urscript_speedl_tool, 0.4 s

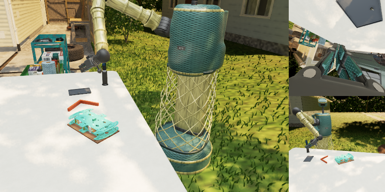R -412 436 1456, -71 50 49, -57 0 -82, 6. Base. Camera 599, 1 40 92, 100 -3 0

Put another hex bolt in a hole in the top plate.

speedl(in_tool([0.022, 0.075, -0.011, -0.24, 0.08, -0.14]), a=5)
rq_move(255)
set_base([0.000, 0.000, 0.000])
